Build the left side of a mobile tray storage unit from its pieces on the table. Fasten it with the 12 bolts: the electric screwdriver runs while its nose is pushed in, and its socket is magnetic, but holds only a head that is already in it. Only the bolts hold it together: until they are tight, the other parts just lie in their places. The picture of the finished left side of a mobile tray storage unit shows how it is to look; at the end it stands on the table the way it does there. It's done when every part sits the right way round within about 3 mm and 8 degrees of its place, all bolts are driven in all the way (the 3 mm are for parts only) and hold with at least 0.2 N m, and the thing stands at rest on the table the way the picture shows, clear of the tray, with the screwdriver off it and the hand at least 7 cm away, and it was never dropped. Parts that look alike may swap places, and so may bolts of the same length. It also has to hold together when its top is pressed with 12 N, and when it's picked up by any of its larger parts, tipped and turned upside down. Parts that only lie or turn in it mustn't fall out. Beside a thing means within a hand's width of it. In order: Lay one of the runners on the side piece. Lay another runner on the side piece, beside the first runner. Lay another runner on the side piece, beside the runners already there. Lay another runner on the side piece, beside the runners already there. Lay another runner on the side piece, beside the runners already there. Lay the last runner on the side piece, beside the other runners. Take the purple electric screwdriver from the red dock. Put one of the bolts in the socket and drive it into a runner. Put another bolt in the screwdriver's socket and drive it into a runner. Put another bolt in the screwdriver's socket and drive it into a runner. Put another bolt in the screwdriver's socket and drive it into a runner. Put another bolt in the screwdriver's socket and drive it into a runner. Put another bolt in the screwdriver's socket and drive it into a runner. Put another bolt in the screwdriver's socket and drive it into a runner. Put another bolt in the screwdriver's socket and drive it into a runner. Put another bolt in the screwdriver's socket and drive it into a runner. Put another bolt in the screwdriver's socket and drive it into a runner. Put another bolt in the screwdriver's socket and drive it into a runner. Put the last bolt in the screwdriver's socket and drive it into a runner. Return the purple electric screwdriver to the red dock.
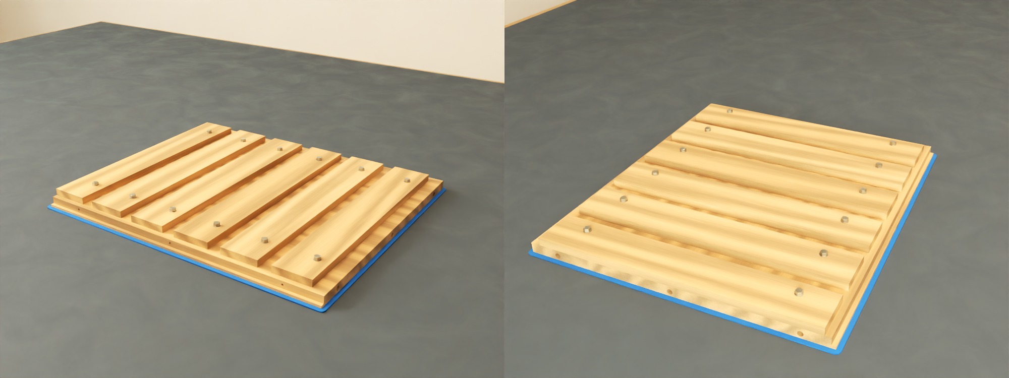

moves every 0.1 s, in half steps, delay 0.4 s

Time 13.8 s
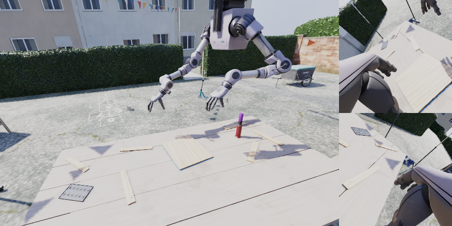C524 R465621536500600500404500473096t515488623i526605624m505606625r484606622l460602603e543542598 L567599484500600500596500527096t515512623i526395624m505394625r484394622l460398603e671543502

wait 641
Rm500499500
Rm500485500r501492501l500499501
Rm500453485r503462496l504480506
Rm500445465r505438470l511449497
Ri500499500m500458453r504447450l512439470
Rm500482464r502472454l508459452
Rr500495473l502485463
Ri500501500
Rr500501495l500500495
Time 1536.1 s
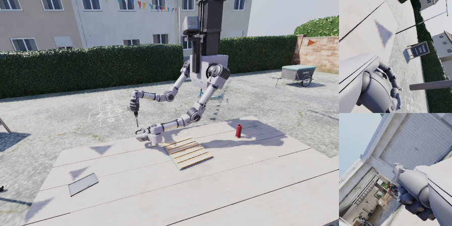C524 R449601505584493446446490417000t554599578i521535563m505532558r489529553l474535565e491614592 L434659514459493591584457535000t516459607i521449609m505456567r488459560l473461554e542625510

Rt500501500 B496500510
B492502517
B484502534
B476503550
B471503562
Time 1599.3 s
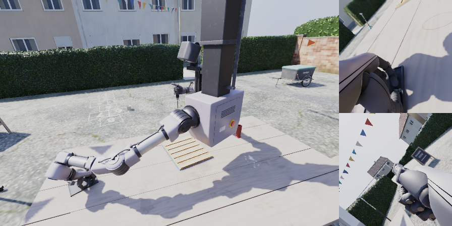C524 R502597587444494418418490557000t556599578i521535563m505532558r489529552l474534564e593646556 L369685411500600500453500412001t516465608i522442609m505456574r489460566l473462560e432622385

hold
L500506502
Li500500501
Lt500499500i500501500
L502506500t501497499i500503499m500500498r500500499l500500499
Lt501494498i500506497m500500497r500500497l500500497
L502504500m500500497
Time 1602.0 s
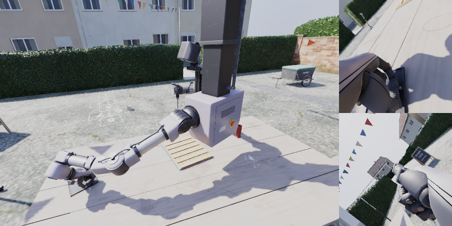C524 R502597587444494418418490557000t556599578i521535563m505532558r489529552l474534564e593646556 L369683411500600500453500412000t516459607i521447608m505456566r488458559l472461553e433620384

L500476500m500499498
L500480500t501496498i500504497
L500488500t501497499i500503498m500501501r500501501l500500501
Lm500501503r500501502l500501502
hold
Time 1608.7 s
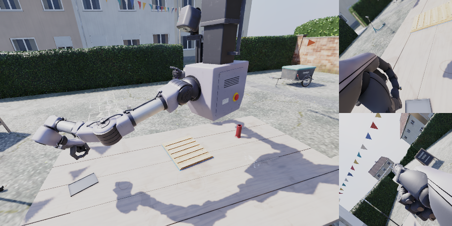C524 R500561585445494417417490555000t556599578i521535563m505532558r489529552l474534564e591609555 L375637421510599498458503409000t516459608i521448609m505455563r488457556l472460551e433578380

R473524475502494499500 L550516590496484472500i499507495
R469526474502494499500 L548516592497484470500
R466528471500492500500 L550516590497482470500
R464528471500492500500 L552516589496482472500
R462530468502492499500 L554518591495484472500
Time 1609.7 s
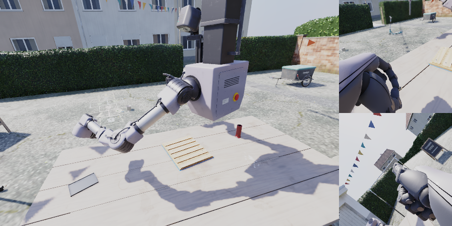C524 R485573572456493411411490545000t556599578i521535563m505532558r489529552l474534564e574616545 L402645465556583499489507401000t516459608i521448609m505455563r488457556l472460551e438603399

R464526469500492498500 L550518590496482472500
R464530469502492500500 L548518592496482472500
R464530469502492500500 L548520590495482472500
R464530469502492499500 L550520588495484470500
R466528471502494499500 L548518588496484472500
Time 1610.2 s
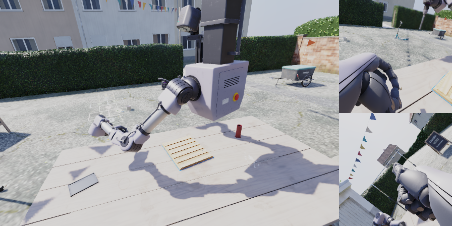C524 R476581564462493408408490539000t556599578i521535563m505532559r489529552l474534564e564618538 L417649489575566506505504400000t516459608i521448609m505455563r488457556l472460551e445614413

R466528471502492499500 L548518592496482472500
R471526476502494500500 L552516591496482474500
R475526477502494500500 L556518592495482472500
R478526480502496499500 L556518590496482472500
R478524480500496498500 L556518590496482472500
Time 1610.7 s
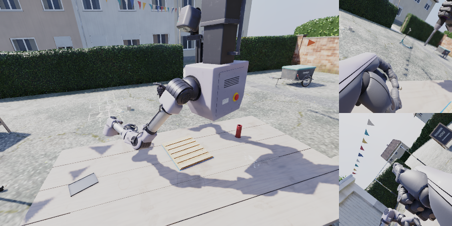C524 R467589556469493405406490532000t556599578i521535563m505532559r489529552l474534564e556617533 L430653512588545516520496402000t516459608i521448609m505455563r488457556l472460551e454622429

R483522486 L554516589494484474500
R488520491502498500500 L555516588495484472500t502496499
R491516494502498500500 L555516588496482472500
R493514494 L557518588496482472500
R497512497502498499500 L551516585496484476500
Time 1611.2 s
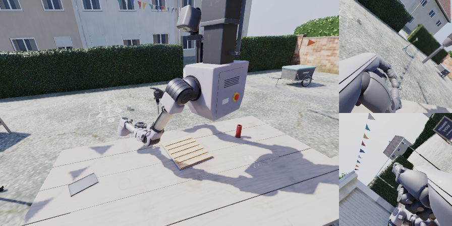C524 R461596550473493404404490528000t556599578i521535563m505532559r489529552l474534564e551617529 L446656536593523528532484407000t516459608i521448609m505455563r488457556l472460551e465626444

R498508500 L547512579496484476500
R500504502 L536506564497486481500
R500504500 L529502548495490486500
R500504500 L516498527498494493500
L505494514
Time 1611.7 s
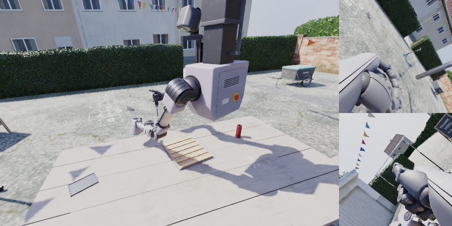C524 R459600549474493404404490526000t556599578i521535563m505532559r489529552l474534564e550616529 L461660561591500542540471413000t516459608i521448609m505455563r488457556l472460551e474624458

L501496504
L500498502498500500500
hold
hold
hold
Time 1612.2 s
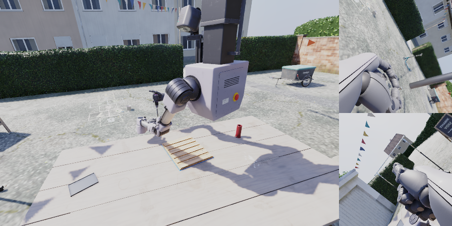C524 R459601549474494404404490526000t556599578i521535563m505532559r489529552l474534564e550616529 L464659566589496545542468415000t516459608i521448609m505455563r488457556l472460551e477623463

B500499502
B501494512
B502487527
B503480543
B504474555
B506468566
B506466571
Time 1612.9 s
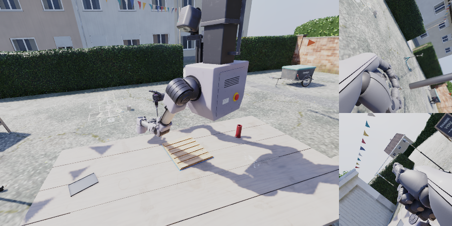C524 R458601548478494403403490523000t556599578i521535563m505532559r489529552l474534564e549616531 L461659564587496548545467417000t516459608i521448609m505455563r488457556l472460551e478623462

B507465575
B506466572
B506469565
Lt501496499 B505474554
B503481542
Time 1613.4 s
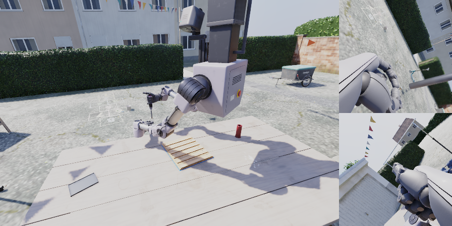C524 R447601535501494400400490500000t556599578i521535563m505532559r489529552l474534564e539616539 L447659552574496567563467429000t517459608i521448609m505455563r488457556l472460551e487623456

B502488527
B500495512
B499495511
B496489523
B494481540
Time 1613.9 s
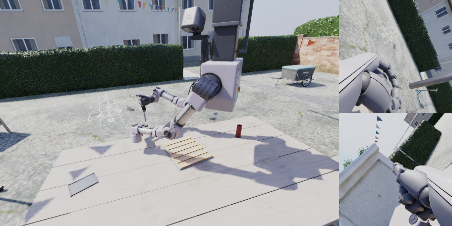C524 R441600524519494402402490482000t556599578i521535563m505532559r489529552l474534564e531616545 L438659541561496579574467441000t517459608i521448609m505455563r488457556l472460551e495623453

B492474554
B491469565
B491465572
B491464574
B491466571
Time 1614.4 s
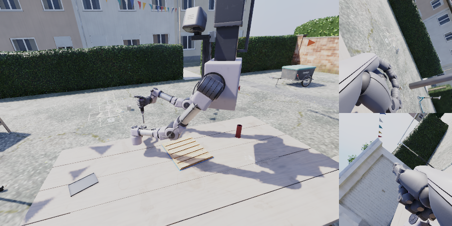C524 R441601515529494405405490471000t556599578i521535563m505532559r489529552l474534564e529616545 L436659531552496585580467450000t517459608i521448609m505455563r488457556l472460551e502623451

B491469565
B493474555
B495481541
B496488526
B498495512
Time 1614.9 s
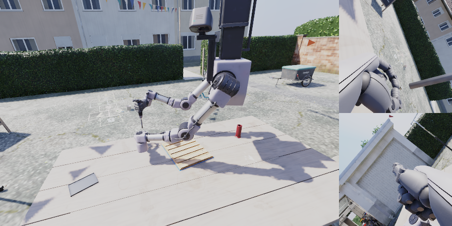C524 R446601497551494414414490450000t556599578i521535563m505532559r489529552l474534564e523616547 L437659512531496595589467470000t517459608i521448609m505455563r488457556l472460551e521623448

B496496511
B492492523
B486486541
B482480556
B478476566
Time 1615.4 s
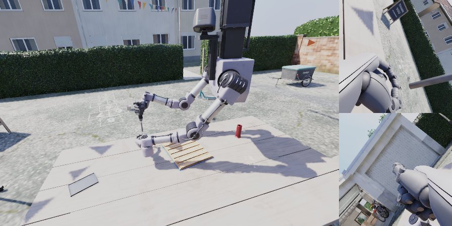C524 R449601489560494420420490441000t556599578i521535563m505532559r489529552l474534564e521616547 L439659502520496598592467480000t517459608i521448609m505455563r488457556l472460551e528623448

B477474570
B476473573
B477474571
Rt499500500 B479476567
B482479558
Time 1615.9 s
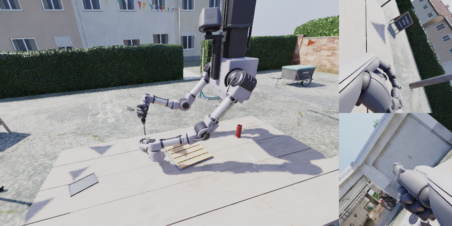C524 R464601471575493434434490426000t556599578i521535563m505532559r489529552l474534564e522616543 L451659482499496600594467499000t517459608i521448609m505455563r488457556l472460551e549623448

B486484544
B490490530
L498498500t500496499 B495496514
Rt499501500 B496498510
R498498500 B491497519
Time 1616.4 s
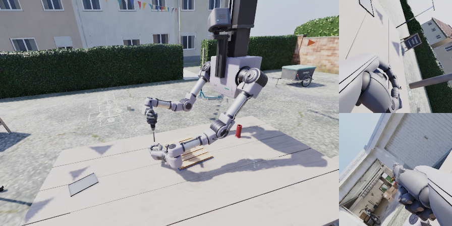C524 R482601457587493451451490414000t555599578i521535563m505532559r489529552l474534564e524616539 L467659465479496598592467519000t517459608i521448609m505455563r488457556l472460551e571623453

B484494536
B477490551
B471487564
Lt501496499 B468486571
B466486574
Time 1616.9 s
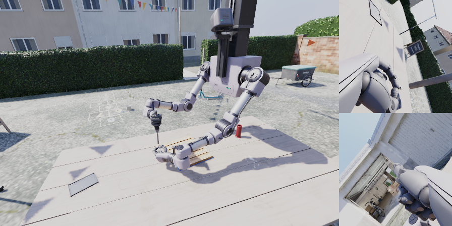C524 R489600452590494457457490410000t554600578i521535563m505532559r489529552l474534564e526616537 L473659460472496596591467526000t516459608i521448609m505455563r488457556l472460551e580623454

B467486572
B469486568
B474488559
B480491547
B487495531
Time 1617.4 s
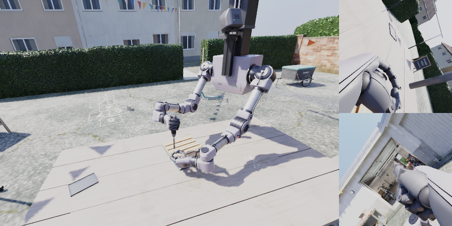C524 R521601440598493480480490403000t554600578i521535563m505532559r489529552l474534564e537616531 L504659444450496586582467546000t516459608i521448609m505455563r488457556l472460551e609623464

B493498515
hold
hold
hold
hold
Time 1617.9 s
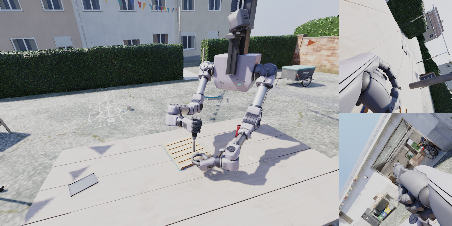C524 R545601436600493498497490401000t554600578i521535563m505532559r489529552l474534564e543616529 L528659437435496576573467560000t516459608i521448609m505455563r488457556l472460551e625623474

hold
hold
hold
hold
hold
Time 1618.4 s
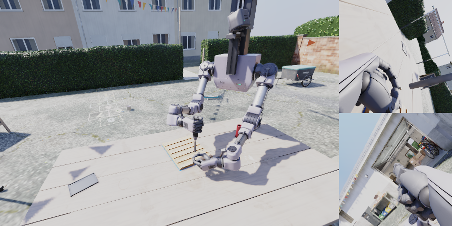C524 R544601436600494497497490401000t554600578i521535563m505532559r489529552l474534564e543616529 L527659437436496576573467560000t516459608i521448609m505455563r488457556l472460551e625623473

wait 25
L500498500
L500498500498498501500
L500496500495496503500
hold
L500498500498498501500
L500496500498498501500
L500496500498498501500
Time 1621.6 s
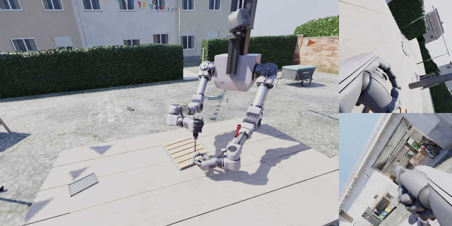C524 R544601436600494497497490401000t554600578i521535563m505532559r489529552l474534564e543616529 L527659437435497576573468561000t516459608i521448609m505455563r488457556l472460551e625624474

L502498500498496501500
L500496500497496503500
hold
L500498500498500501500
hold
